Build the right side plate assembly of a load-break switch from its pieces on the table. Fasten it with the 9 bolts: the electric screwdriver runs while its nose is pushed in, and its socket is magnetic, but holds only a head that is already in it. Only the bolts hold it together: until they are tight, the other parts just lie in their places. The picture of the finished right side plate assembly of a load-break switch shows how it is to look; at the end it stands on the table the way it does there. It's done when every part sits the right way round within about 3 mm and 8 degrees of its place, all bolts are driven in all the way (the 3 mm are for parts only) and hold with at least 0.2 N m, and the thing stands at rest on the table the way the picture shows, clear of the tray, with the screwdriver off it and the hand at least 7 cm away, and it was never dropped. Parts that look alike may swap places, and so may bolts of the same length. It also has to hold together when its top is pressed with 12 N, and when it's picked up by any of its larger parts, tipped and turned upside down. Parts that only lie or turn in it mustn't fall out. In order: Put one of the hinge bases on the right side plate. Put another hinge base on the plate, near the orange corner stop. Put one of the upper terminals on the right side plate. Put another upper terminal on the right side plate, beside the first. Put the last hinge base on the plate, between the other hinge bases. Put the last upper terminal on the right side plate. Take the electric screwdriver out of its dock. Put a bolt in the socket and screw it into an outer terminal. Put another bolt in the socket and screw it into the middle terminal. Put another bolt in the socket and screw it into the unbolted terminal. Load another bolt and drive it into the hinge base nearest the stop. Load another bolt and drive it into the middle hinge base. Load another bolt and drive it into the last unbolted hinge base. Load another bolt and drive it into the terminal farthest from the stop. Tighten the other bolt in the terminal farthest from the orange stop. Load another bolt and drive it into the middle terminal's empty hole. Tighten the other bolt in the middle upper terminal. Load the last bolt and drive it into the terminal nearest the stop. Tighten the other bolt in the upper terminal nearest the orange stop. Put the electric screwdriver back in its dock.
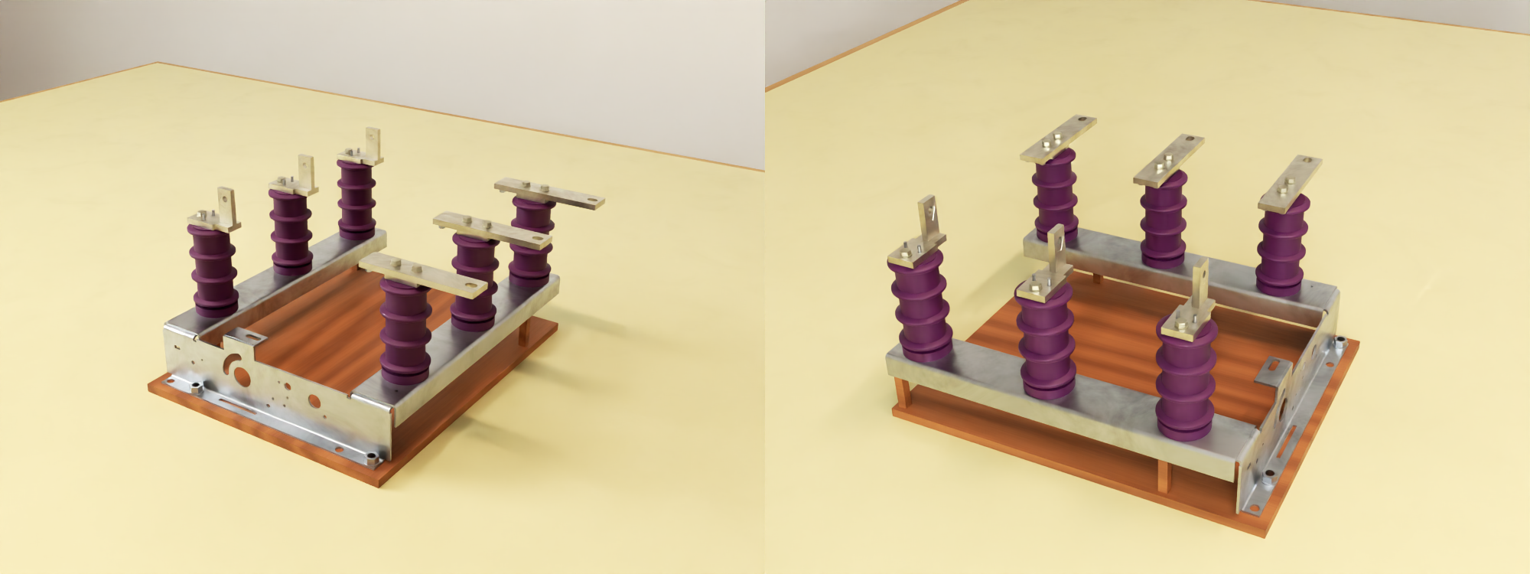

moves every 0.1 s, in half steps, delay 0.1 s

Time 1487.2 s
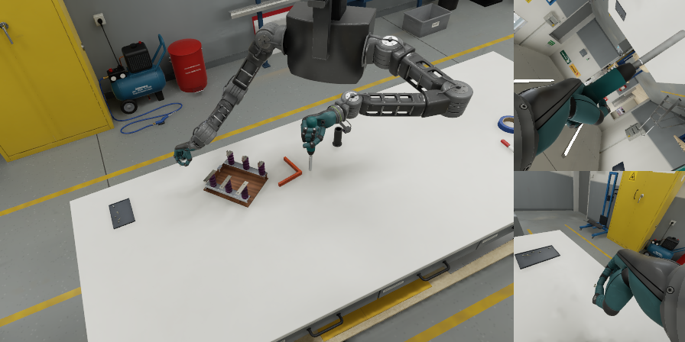C546 R386802560474592471420496559000t518539606i519551608m507544566r490542559e449766645 L520706476473503404596497473000t536437603i520465571m506466570r491469564e646705522

R524500440500490500500 B499499475
R525500442500490500500 Lm500489486 B500500475
R525500442498490500500 B500500475
R526500440498490500500e502496465 B500500476
R523500445500490500500 B500499476
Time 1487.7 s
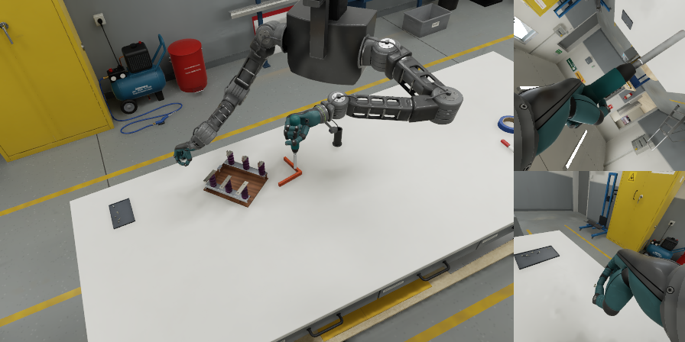C546 R386802560474592471420496560000t518539606i519551608m507544566r490542559e451767644 L505706481464503407593497464000t536437603i519464571m506466571r491469564e635705514

R522498445500490500500 B500499476
R523500443500490500500 B499500476
R525500444500490500500 B499500477
R526500446500490500500 Lm499489486 B500500477
R520498446500490500500 B500500478
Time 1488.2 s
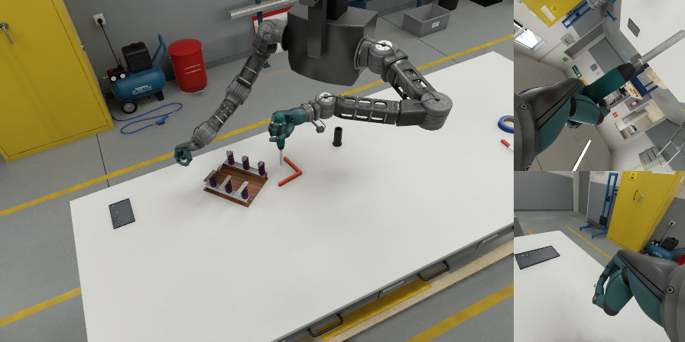C546 R387802560474592471420496559000t518539606i519551608m507544566r490542559e454766643 L492706486455504411589497455000t536437603i519464571m506466570r491469564e624705507

R520498448500492500500 B500499478
R522502449500492500500 B500499478
R521500450500492500500e501494469 Li502492486 B500500478
R522500449498492500500 Lr500490491 B500500479
R519500452498492500500 B500500480
